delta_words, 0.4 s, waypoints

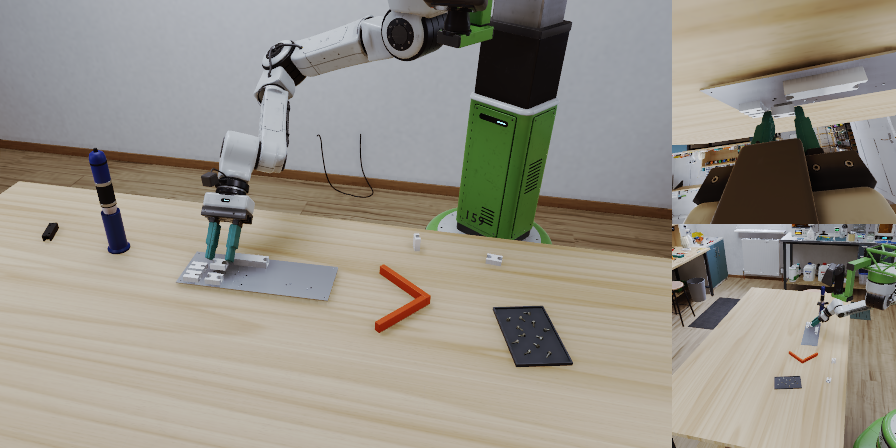R -237 676 969, -13 70 -70, 98 0 -19, 31. Base. Camera 721, 0 53 85, 100 0 0

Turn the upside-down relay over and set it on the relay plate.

R left 1 down 3 tipaway 0 close 10 B500500500
